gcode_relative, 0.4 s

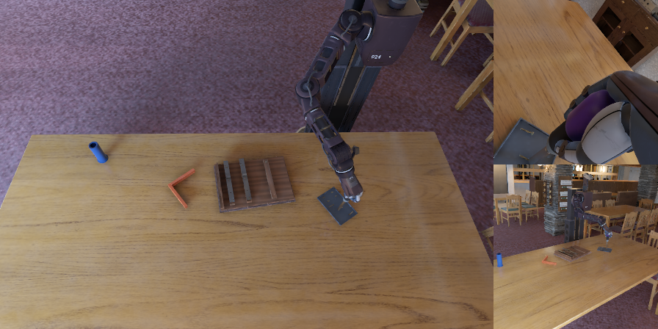R 627 -183 156, -6 11 -99, 88 47 0, 22, tips 13 21 104, 20 54 105, 5 57 105, -9 36 47, -18 35 42. Base. Camera 1117 -612 1180, -52 4 -85, 4 100 2

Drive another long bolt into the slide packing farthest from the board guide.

G91 G1 X-0.5 Y14.2 Z-0.7 A0.4 B0.1 C-15.4 S7.3
